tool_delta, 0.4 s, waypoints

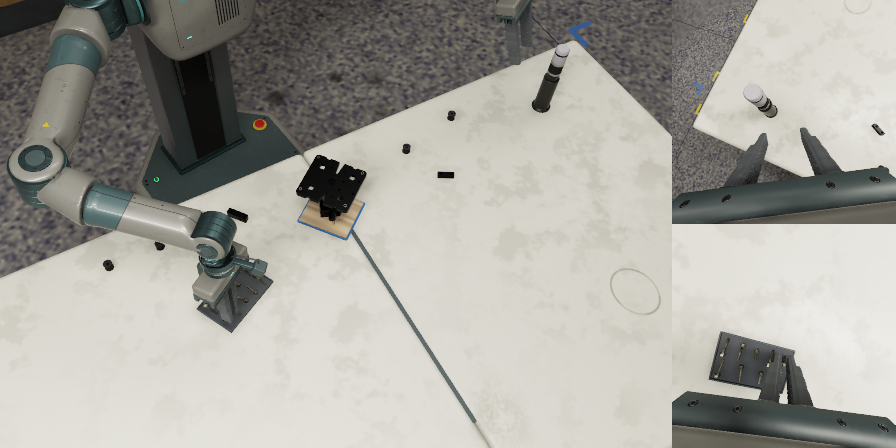R -205 1327 606, 1 99 -13, -44 -11 -89, 10. L 458 1182 1227, 27 95 -17, -52 0 -85, 60. Base. Camera 2128, 1 85 53, 100 -1 0

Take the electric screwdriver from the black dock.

R500500500500500500500 L530454523500503501500 B500500500
